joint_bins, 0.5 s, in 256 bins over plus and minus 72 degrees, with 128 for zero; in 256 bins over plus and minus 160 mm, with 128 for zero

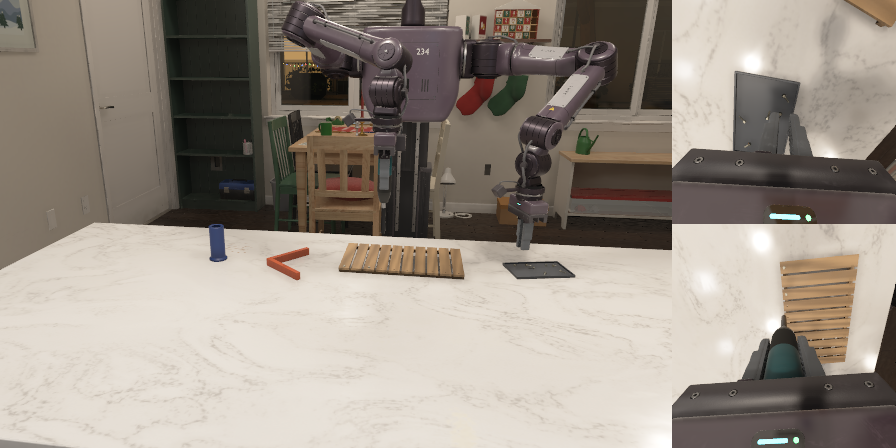R joints 108 11 -115 81 -71 21 70, 527 -37 997, -1 0 -100, -100 0 1, 33. L joints 90 60 -123 103 -57 -7 -121, 414 312 824, 0 -1 -100, -95 -32 0, 12. Torso joints 775. Base. Camera 1741 43 1273, -94 -15 -30, -16 99 0

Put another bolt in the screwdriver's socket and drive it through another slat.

129 128 128 129 128 128 128 0 126 135 126 125 133 129 116 27 125 128 128 128
